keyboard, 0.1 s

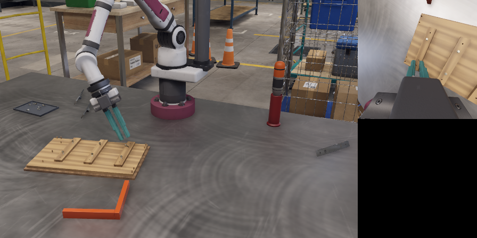R -170 498 991, 41 90 -18, -91 38 -15, 10. Camera 1318, 0 41 91, 100 1 0

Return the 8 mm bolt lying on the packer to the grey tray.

> r1 w1 k1 q8 j4
